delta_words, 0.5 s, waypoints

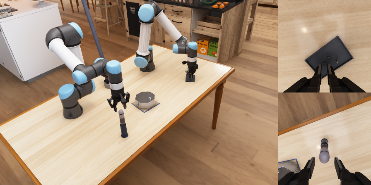R -180 855 1071, 0 100 0, -90 0 -44, 50. L 366 1051 1690, 1 100 -1, 76 0 65, 13. Camera 1093, -4 58 82, 100 8 0

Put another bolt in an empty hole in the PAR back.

R right 0 L left 2 down 15 away 1 cw 1
